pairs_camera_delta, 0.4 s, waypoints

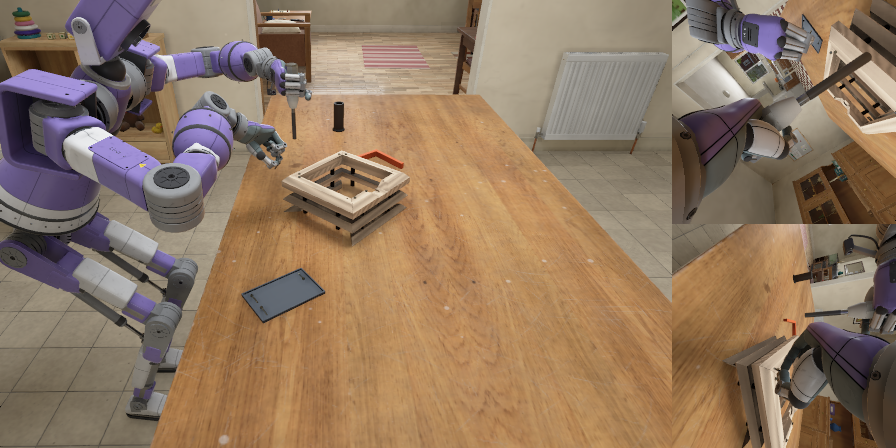R -140 -148 1109, 63 74 24, 26 -50 83, 0, tips 18 37 106, 19 50 108, 7 44 70, -10 41 62. L -53 -352 1140, 97 18 -14, 22 -57 79, 0, tips 35 -63 103, 20 -37 68, 6 -36 68, -9 -33 63. Base. Camera 638, 1 -83 -56

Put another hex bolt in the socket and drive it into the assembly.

R: position x=-12 y=-18 z=+60 rotation rx=+0.0 ry=-13.4 rz=-24.1 thumb thumb_x=+0 thumb_y=+2 thumb_z=-1 index index_x=+1 index_y=-3 index_z=-2 middle middle_x=+0 middle_y=+0 middle_z=+0 ring ring_x=+0 ring_y=+0 ring_z=+0 | L: position x=-2 y=+2 z=+1 rotation rx=-0.3 ry=+0.6 rz=+1.0 thumb thumb_x=-1 thumb_y=-2 thumb_z=-1 index index_x=+1 index_y=-8 index_z=-11 middle middle_x=-1 middle_y=-10 middle_z=-10 ring ring_x=-1 ring_y=-10 ring_z=-11
